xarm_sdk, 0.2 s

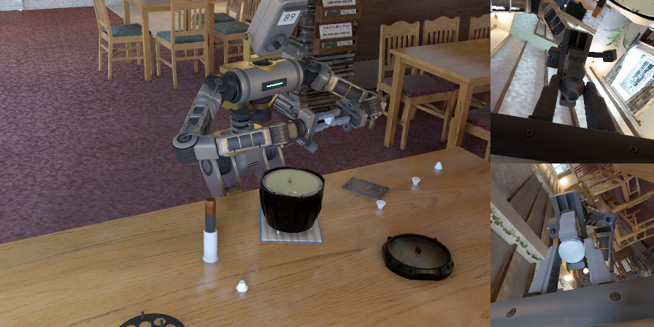R 398 -14 312, 0 100 0, -25 0 -97, 31. L 399 0 311, 0 -100 0, 97 0 -25, 31. Base. Camera 1605 -1303 991, -71 56 -44, 61 79 2
right.set_servo_cartesian([398.2, -13.9, 311.9, -90.1, 14.6, 0.1])
right.set_gripper_position(237)
left.set_servo_cartesian([398.8, 0.3, 311.0, -89.9, 75.5, -179.9])
left.set_gripper_position(236)
base.move(0.0, 0.0, 0.0)

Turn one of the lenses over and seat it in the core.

right.set_servo_cartesian([398.4, -13.7, 312.1, -90.1, 14.5, 0.0])
right.set_gripper_position(4)
left.set_servo_cartesian([398.7, 0.3, 310.8, -90.1, 75.5, -180.1])
left.set_gripper_position(161)
